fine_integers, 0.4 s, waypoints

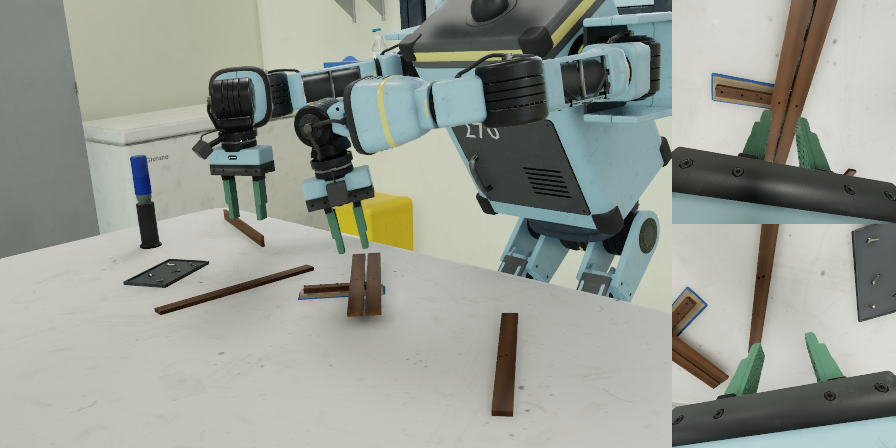R 578 -205 123, -1 0 -100, 38 -93 0, 50. L 519 20 87, -12 10 -99, -74 66 16, 29. Base. Camera 1343 1047 453, -59 -77 -24, -78 63 -8
57778,-20477,12264,-30814,-6022,199,5000,51943,1980,8668,12533,-27952,-2181,2939,0,0,0

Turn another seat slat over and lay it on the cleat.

66350,-16182,5829,-31400,819,69,5000,51950,2035,8691,12531,-27949,-2190,2939,5,3,0
